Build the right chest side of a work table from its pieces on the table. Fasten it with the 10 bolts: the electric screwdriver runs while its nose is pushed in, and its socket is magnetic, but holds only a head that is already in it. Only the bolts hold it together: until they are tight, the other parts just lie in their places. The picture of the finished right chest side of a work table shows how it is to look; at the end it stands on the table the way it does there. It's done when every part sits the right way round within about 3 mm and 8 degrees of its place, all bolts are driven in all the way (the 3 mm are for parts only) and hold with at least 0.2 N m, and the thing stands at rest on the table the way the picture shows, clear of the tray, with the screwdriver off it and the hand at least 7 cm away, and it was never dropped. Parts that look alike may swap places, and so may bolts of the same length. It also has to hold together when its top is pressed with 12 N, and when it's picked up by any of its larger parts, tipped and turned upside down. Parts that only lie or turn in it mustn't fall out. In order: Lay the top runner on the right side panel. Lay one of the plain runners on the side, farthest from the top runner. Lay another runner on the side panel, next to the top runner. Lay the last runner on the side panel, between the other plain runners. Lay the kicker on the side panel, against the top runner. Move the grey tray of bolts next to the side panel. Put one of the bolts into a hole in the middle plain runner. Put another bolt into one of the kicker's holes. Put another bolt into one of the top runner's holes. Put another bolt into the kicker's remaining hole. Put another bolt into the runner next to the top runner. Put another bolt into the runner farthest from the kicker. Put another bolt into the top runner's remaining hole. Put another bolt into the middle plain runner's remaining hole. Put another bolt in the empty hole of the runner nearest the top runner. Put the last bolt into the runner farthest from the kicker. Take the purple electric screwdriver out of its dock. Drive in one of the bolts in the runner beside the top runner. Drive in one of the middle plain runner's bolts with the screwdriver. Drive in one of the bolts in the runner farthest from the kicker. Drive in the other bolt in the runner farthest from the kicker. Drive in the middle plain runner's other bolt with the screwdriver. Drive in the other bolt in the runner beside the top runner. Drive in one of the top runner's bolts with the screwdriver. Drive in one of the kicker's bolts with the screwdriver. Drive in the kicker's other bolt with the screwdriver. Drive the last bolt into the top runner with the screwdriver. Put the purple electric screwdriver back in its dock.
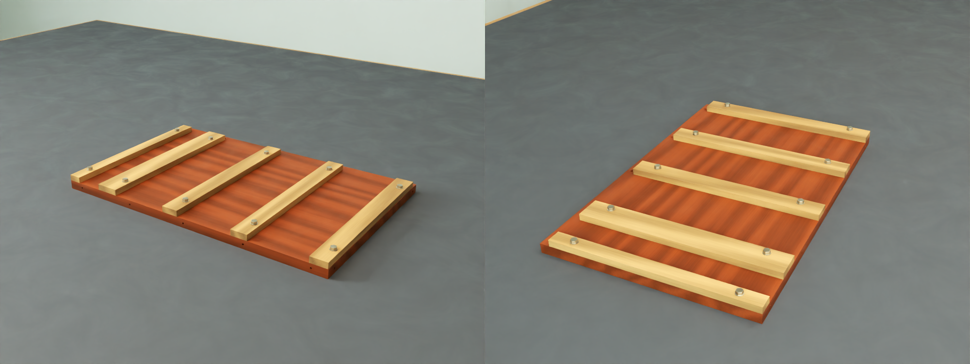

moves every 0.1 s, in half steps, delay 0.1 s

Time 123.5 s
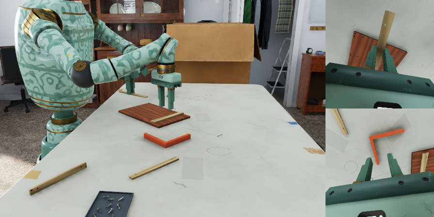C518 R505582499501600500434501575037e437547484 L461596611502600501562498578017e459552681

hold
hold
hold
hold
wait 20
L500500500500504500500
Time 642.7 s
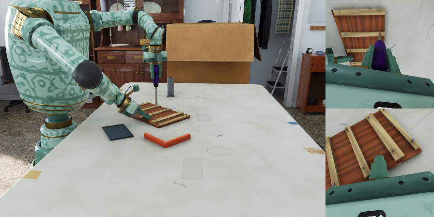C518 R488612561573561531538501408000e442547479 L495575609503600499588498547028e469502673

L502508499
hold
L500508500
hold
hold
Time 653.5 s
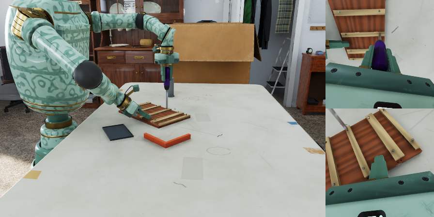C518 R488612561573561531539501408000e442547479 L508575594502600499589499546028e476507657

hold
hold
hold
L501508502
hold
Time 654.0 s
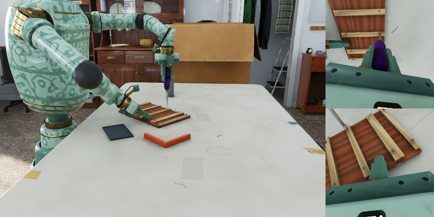C518 R488612561573561531539501408000e442547479 L509575594502600499589499546028e476507656

L500508500
hold
L500508500
hold
L502510499
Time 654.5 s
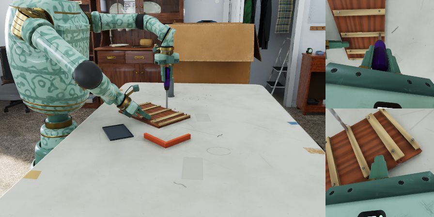C518 R488612561573561531539501408000e442547479 L509576594502600499589499546028e476507656

hold
L500508500
R497516499
hold
hold
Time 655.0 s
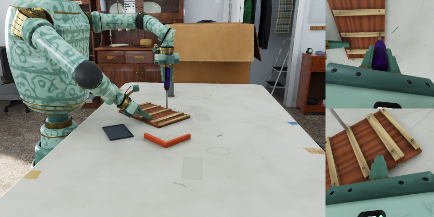C518 R488612561573561531539501408000e442547479 L509576594502600499589499546028e476508656

L502510499
hold
hold
L501508502
hold
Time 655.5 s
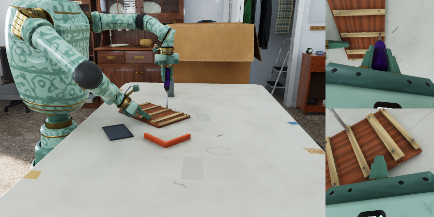C518 R488612561573561531539501408000e442547479 L509576594502600499589499546028e476508656

hold
L500510500
hold
hold
hold
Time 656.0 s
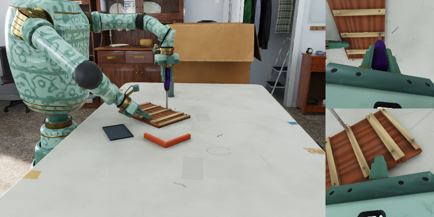C518 R488612561573561531539501408000e442547479 L509576594502600499589499546028e476508656

hold
hold
L500510500
hold
hold
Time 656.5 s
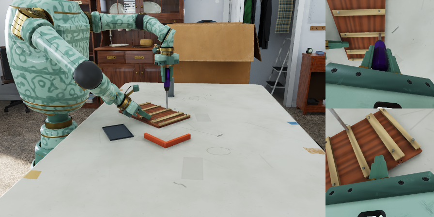C518 R488612561573561531539501408000e442547479 L509576594502600499589499546028e476508656

hold
hold
hold
hold
L502510499
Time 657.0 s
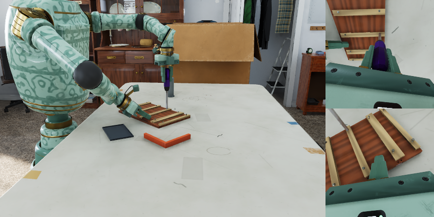C518 R488612561573561531539501408000e442547479 L509577594502600499589499546028e476508656

hold
hold
L501508502
hold
L500510500
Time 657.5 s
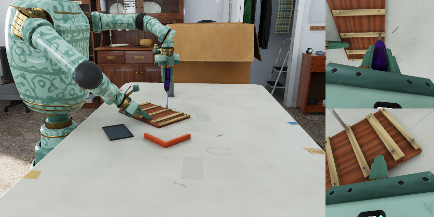C518 R488612561573561531539501408000e442547479 L509577594502600499589499546028e476508656

hold
hold
hold
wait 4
L503506501
L504486498
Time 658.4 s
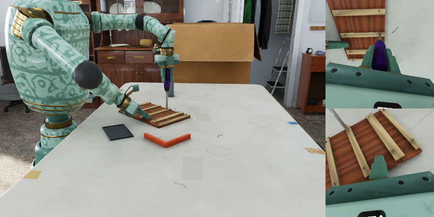C518 R488612561573561531539501408000e442547479 L509577594502600499589499546028e476508656

L507466495
L523464476
L540474456
R498514496 L549488446500498500500
L549494446
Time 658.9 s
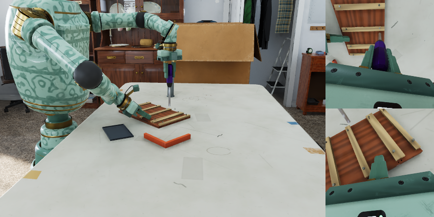C518 R488612561573561531539501408000e442547479 L513571589501600499589499546028e477505650

R497516497 L540496456
L531496466
R497514497 L518496480
L508498493
hold
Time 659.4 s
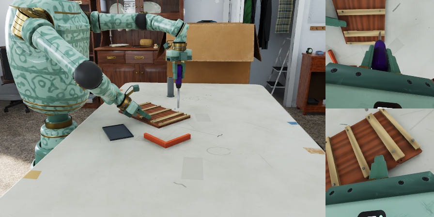C518 R488612561573561531539501408000e442547479 L522570578501600499588499547028e479507635

hold
Le501512502
hold
hold
R497516497
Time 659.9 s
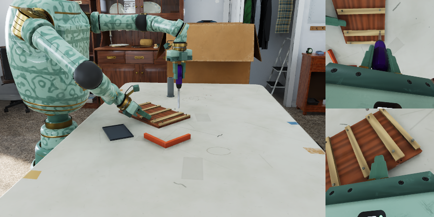C518 R488612561573561531539501408000e442547479 L523570578502600499588499547028e479509635

hold
hold
hold
hold
hold
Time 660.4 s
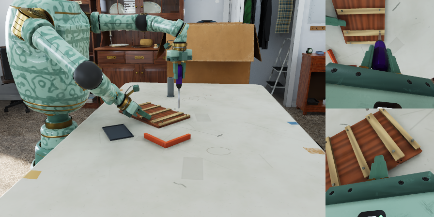C518 R488612561573561531539501408000e442547479 L523570578502600499588499547028e479509635

hold
hold
hold
hold
hold
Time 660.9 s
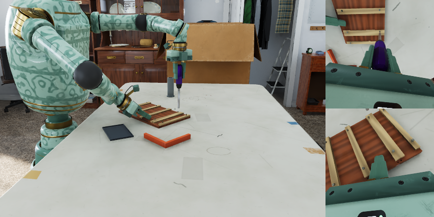C518 R488612561573561531539501408000e442547479 L523570578502600499588499547028e479509635

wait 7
L500500500
L497506503
L495512504
L495514504
L499514503
R497514497 L500510500
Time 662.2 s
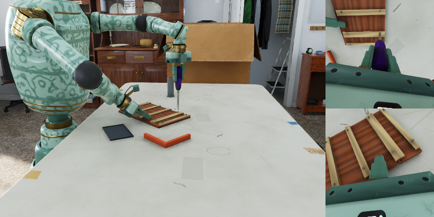C518 R488612561573561531539501408000e442547479 L522572579502600499588499547028e479510637

L500506500
L500504500
hold
L500502500
L500502500
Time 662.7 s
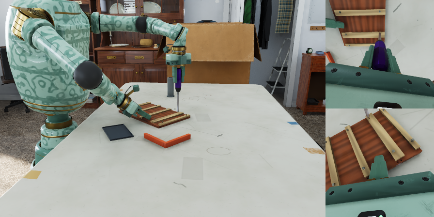C518 R488612561573561531539501408000e442547479 L522574579502600499588499547028e479511637

hold
hold
L500500500
hold
hold
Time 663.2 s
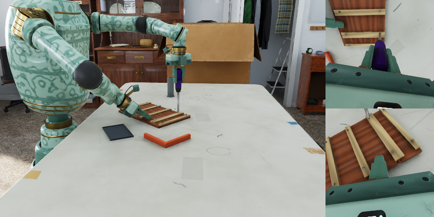C518 R488612561573561531539501408000e442547479 L522575579502600499588499547028e479511637

hold
Le497524499
hold
L501502502
R497516499 L500504500
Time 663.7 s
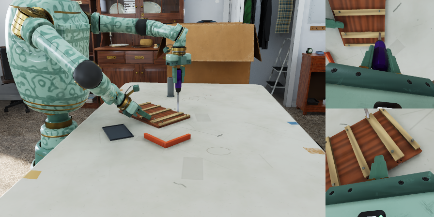C518 R488612561573561531539501408000e442547479 L522575579502600499588499547028e478514637

L500506500
L500508500
hold
L500508500
R497514497 L502508499
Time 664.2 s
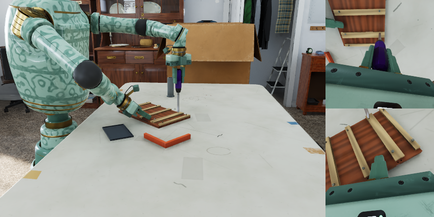C518 R488612561573561531538501408000e442547479 L522575579502600499588499547028e478515637

hold
hold
R499514498 L501508502
hold
L499508503
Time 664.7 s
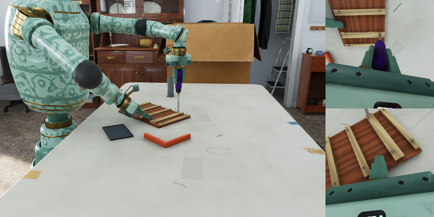C518 R488612561573561531539501408000e442547479 L522575579502600499588499547028e478515636

L498510501
hold
L500508500
L502508499
hold
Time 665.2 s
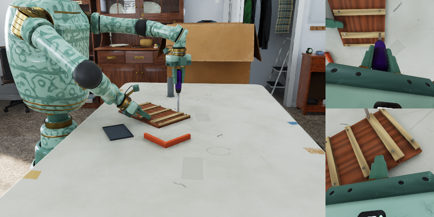C518 R488612561573561531539501408000e442547479 L522576579502600499588499547028e478515637

hold
L501510502
hold
L500508500
L500508500
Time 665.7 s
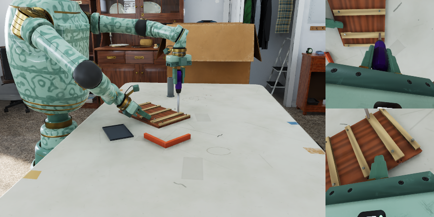C518 R488612561573561531539501408000e442547479 L522576579502600499588499547028e478515636

hold
hold
L500510500
hold
hold
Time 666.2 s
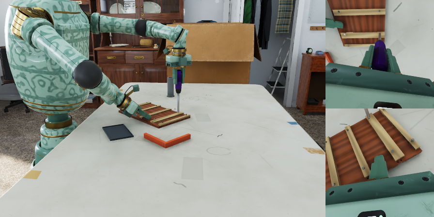C518 R488612561573561531539501408000e442547479 L522576579502600499588499547028e478515636

hold
hold
hold
L501510502
hold
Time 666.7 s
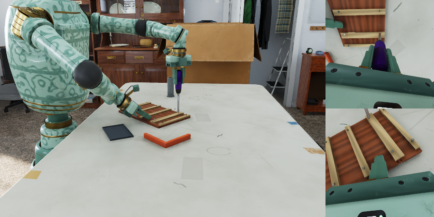C518 R488612561573561531539501408000e442547479 L522576579502600499588499547028e478515636

hold
hold
hold
L500510500
hold
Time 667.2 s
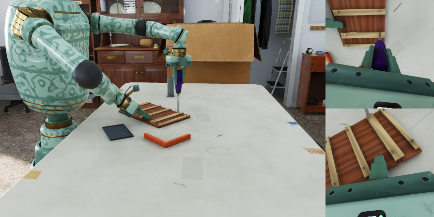C518 R488612561573561531539501408000e442547479 L522576579502600499588499547028e478516636

hold
hold
hold
hold
hold
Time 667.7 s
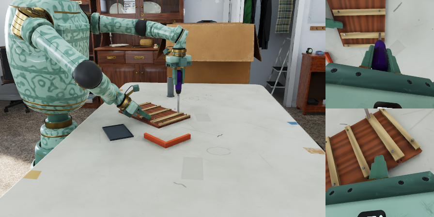C518 R488612561573561531539501408000e442547479 L522576579502600499588499547028e478516636

L500510500
hold
hold
hold
hold
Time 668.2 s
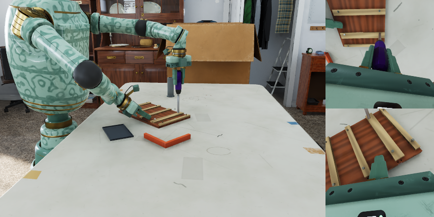C518 R488612561573561531539501408000e442547479 L522577579502600499588499547028e478516636

L501510502
hold
hold
hold
hold
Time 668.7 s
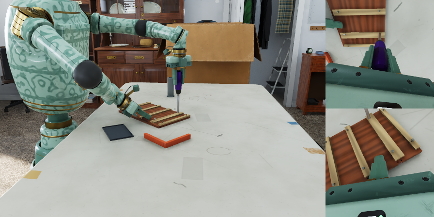C518 R488612561573561531539501408000e442547479 L522577579502600499588499547028e478516636

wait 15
L502496499
L505472496
L517462482
L536466462
L541484451
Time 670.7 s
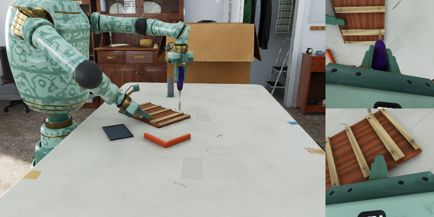C518 R488612561573561531538501408000e442547479 L525571576501600499588499547028e479513634

L538494455502500499500
R497516497 L525496471
L510498487
hold
L503500501
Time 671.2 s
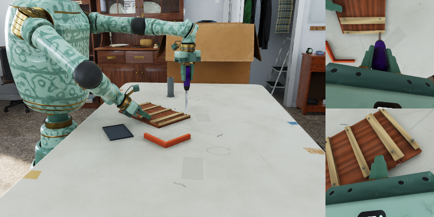C518 R488612561573561531539501408000e442547479 L531570568501600500588499547028e476513615

hold
hold
hold
hold
hold
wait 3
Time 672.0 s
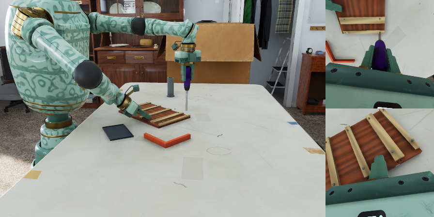C518 R488612561573561531539501408000e442547479 L531570568502600500588499547028e476513615

hold
hold
L500498500
hold
hold
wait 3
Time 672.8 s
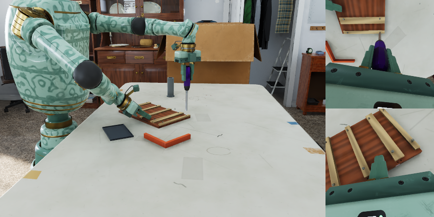C518 R488612561573561531539501408000e442547479 L531570568502600500588499547028e476513615

R497514499
hold
hold
hold
R497514497
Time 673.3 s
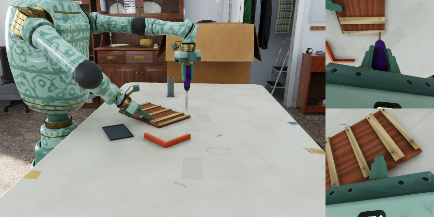C518 R488612561573561531538501408000e442547479 L531570568501600500588499547028e476513615

hold
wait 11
L500504500
L500510500
L500514500
L501514502
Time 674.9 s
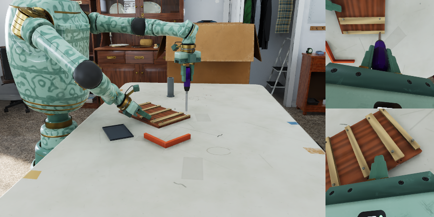C518 R488612561573561531539501408000e442547479 L531571568501600500588499547028e476513615

L501510502
L500506500
L500504500
L500502500
L500502500
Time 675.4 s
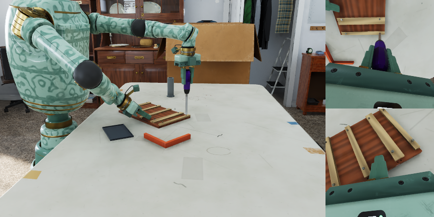C518 R488612561573561531539501408000e442547479 L531574569502600500588499547028e476515615

L500502500
hold
hold
hold
hold
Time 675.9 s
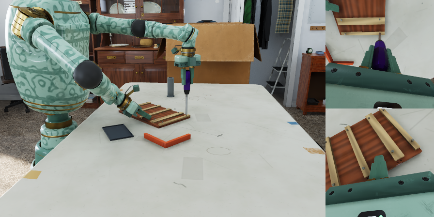C518 R488612561573561531539501408000e442547479 L531575569501600500588499547028e476515615

hold
hold
Le493536494
hold
L501504502
L501504502
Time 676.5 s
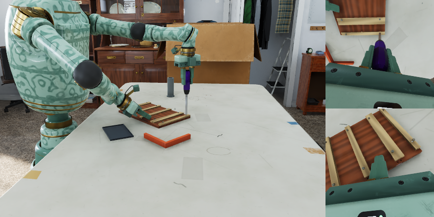C518 R488612561573561531539501408000e442547479 L531574568502600500588499547028e475520614

L500506500
L500508500
hold
R497516499
L500508500
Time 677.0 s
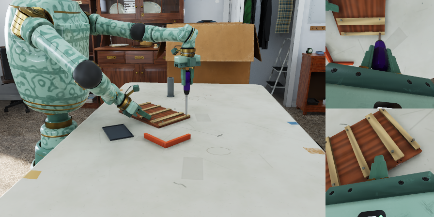C518 R488612561573561531538501408000e442547479 L531575569502600500588499547028e475520614

hold
hold
L503508501
hold
L502508499
